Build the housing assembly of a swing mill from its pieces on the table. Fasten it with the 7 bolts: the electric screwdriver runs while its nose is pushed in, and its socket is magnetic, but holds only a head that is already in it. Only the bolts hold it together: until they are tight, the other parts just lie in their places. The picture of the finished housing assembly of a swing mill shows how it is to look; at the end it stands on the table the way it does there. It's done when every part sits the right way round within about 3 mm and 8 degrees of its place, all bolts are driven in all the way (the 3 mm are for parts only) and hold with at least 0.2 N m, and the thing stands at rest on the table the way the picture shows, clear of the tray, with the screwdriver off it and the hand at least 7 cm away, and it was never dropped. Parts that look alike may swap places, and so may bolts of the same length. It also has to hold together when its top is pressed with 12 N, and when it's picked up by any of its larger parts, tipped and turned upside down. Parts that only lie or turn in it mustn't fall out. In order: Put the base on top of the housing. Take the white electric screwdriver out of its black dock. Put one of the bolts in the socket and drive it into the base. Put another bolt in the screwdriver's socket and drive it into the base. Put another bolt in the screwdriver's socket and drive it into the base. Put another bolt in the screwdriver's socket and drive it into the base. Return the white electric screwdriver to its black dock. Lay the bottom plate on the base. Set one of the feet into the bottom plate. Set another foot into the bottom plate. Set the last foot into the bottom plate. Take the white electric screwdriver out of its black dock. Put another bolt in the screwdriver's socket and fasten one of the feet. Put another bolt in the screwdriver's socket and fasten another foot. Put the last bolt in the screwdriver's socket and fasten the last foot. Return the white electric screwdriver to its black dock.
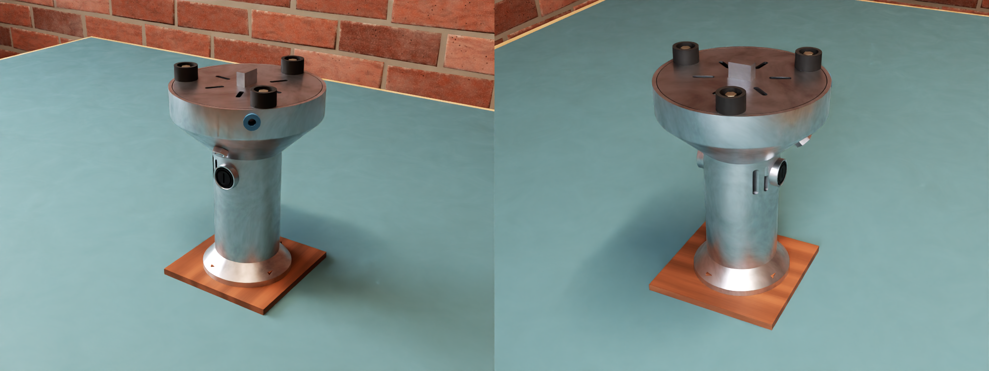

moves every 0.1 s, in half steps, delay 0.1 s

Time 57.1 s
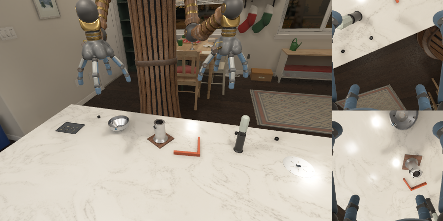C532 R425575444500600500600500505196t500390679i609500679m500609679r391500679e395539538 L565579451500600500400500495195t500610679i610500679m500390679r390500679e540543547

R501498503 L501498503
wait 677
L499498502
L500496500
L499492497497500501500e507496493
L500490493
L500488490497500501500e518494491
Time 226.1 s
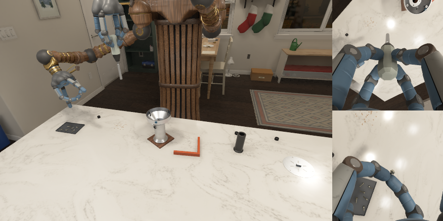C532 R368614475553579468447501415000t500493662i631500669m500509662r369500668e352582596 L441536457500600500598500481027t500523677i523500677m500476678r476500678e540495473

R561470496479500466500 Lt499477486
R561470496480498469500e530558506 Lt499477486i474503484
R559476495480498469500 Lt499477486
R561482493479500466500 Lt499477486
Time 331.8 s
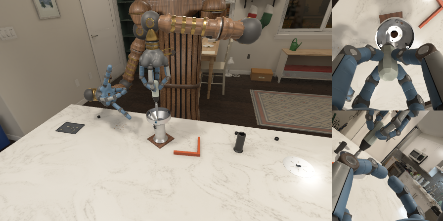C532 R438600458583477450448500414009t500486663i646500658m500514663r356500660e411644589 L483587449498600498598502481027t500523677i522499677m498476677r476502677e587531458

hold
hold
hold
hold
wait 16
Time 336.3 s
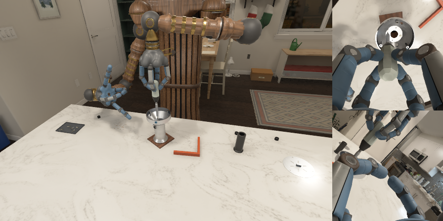C532 R438600458583477450448500414009t500486663i646500658m500514663r356500660e411644589 L483588449498600498598502481027t500523677i522499677m498476677r476502677e587531458

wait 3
L503500502
L503504502
L503504502
hold
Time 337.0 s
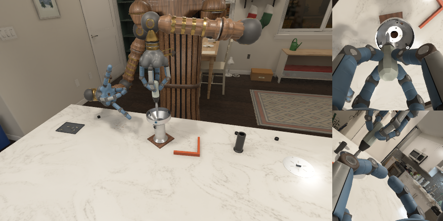C532 R438600458583477450448500414009t500486663i646500658m500514663r356500660e411644589 L483588449498600499598502481027t500523677i522499677m498476677r476502677e587531458

L502496501
L502496501
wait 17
Lm500532479
hold
hold
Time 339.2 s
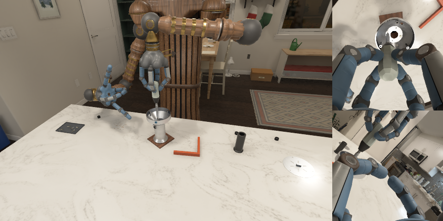C532 R438600458583477450448500414009t500486663i646500658m500514663r356500660e411644589 L483589449498600499598502481027t500523677i522499677m497476677r476502677e587532458

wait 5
Lr531498481
Lm501532479
hold
hold
hold
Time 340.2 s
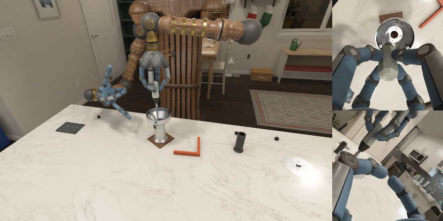C532 R438600458583477450448500414009t500486663i646500658m500514663r356500660e411644589 L483589449498600499598502481027t500523677i522499677m497476677r475502677e587532458

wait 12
L503500502
L503506502
L502510501
L502510501r531499481
L502510501
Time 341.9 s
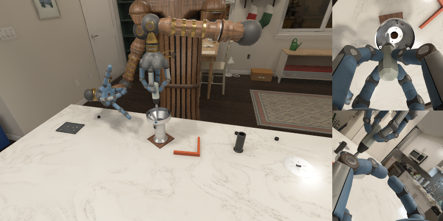C532 R438600458583477450448500414009t500486663i646500658m500514663r356500660e411644589 L483591449498600499598502481027t500523677i522499677m497476677r475502677e587533458

L503512502t500479488
hold
hold
hold
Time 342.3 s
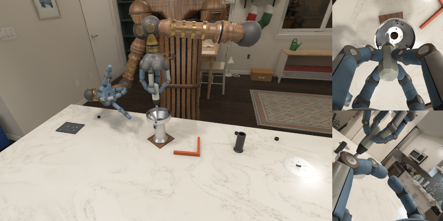C532 R438600458583477450448500414009t500486663i646500658m500514663r356500660e411644589 L483592449498600498598502481027t500523677i522499677m497476677r475502677e588534458

hold
hold
L503508502e491564496
L503510502r531498481
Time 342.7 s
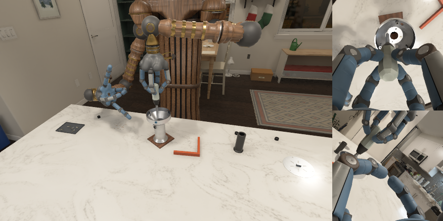C532 R438600458583477450448500414009t500486663i646500658m500514663r356500660e411644589 L483592449498600498598502481027t500523677i522499677m497476677r475502677e588534458

L502514501
Lm503530481
hold
L502512504
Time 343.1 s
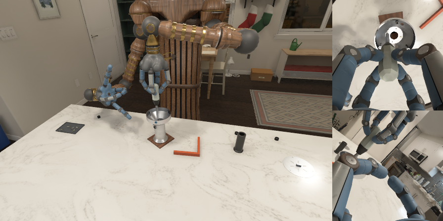C532 R439600458583477450448500414009t500486663i646500658m500514663r356500660e410644589 L483592449498600498598502481027t500523677i522499676m497476677r475502677e586541457

R497498505 Li472501482
R486498513e493494507 L503510502500500500500
R470498523
R451500532 L503512502
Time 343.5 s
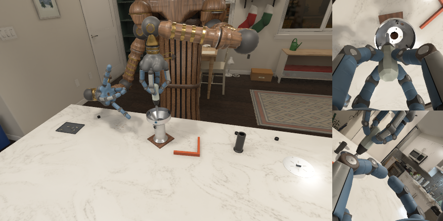C532 R437600459583477450448500414009t500486663i646500658m500514663r356500660e410644590 L483592449498600498598502481027t500523677i522499676m498476677r475502677e586541457

R435498538501500506500e468484519 L502512504
R426496536503500514500
R428496530507500522500 L502514501m502531481
R438498520510500528500e413448517
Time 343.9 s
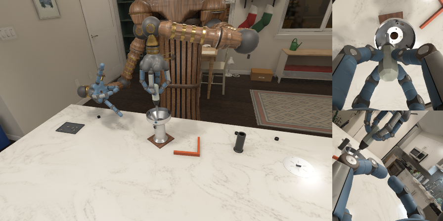C532 R423600466584481449448498415009t500486663i646500658m500514663r356500660e404641595 L483593449498600498598502481027t500523677i522499676m498476677r475502677e586541457

R446498511511500534500
R448498505509500536500
R449500506509500536500
R451502507511498534500
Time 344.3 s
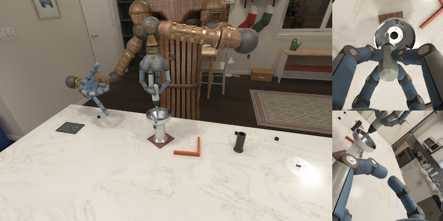C532 R410601469585505448449492414009t500486663i646500658m500514663r356500660e387629598 L483593449498600498598502481027t500523677i522499676m497476677r475502677e587541457

R451500507512498535500e430432503
R451500507512498535500 L502514504
R452502510511498534500
R450504512511498534500e447432500
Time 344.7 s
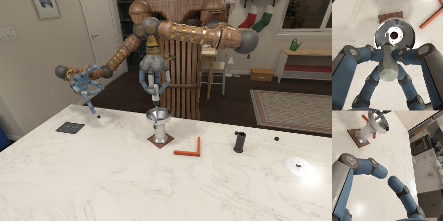C532 R398603471581531451453487413009t500486663i646500658m500514663r356500660e372615599 L483593449498600498598502481027t500523677i522499676m497476677r475502677e587542457

R449506511512496535500
R448508508512496535500
R449510506511496534500 Lm501531481
R451514507512494535500e464436489 Lr532499481
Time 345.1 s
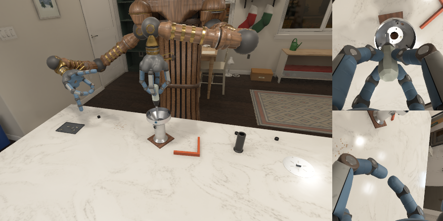C532 R386605473572555457459483410009t500486663i646500658m500514663r356500660e362601598 L483593449498600498598502481027t500523677i522499676m497476677r475502677e587542457

R451516507513494534500 L503514502
R451518507513494534500
R451522505513494534500
R449524504513494534500e476442479
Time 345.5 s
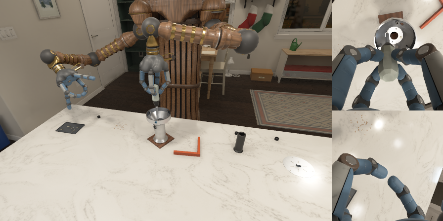C532 R376609475559572465467482407009t500486663i646500658m500514663r356500660e355588596 L483593449498600498598502481027t500523677i522498676m497476677r475502677e587542457

R450526502513492534500
R453530504515492535500
R457534506516494533500 Lr532498480
R455534505516494533500
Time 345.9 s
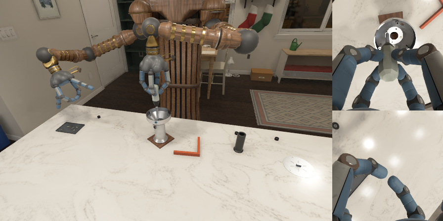C532 R362617476539589477478485404009t500486663i646500658m500514663r356500660e351578592 L483593449498600498598502481027t500523677i522498676m497476677r475502677e587541457

R453538509516492533500
R452540510516490533500e490466476 L503512502
R449548511516490530500
R444556510516490530500 L503514502m502531481
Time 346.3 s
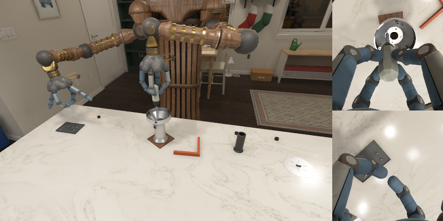C532 R351626478517598490487492401009t500486663i646500658m500514663r356500660e348570588 L483594449498600498598502481027t500523677i522498676m497476677r475502677e587542457

R443564509513490524500e500494476 Li475505484m508531481r533494480
R444568510507490515500 Li477508485m512531481r534492480
R454568510503494507500 Li475505484m507531480r533495479
R472566505501496503500 Li472502482m503531481r531498481
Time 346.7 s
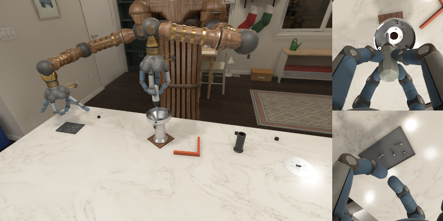C532 R337640480502600500495500400009t500486663i646500658m500514663r356500660e348569584 L483594449498600498598502481027t500523677i522498676m497476677r475502677e587542457

R489556502e507522493 Li471499482m499531481
R499540502 Lr530500482
R503522502 Li470500482
R505506503499500502500
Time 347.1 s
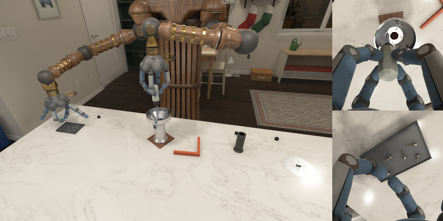C532 R333652481501600501497501400009t500486663i646500658m500514663r356500660e350574583 L483594449498600498598502481027t500523677i522499676m498476677r476502677e587542457

R503498502
Li471500482r530500481
hold
hold
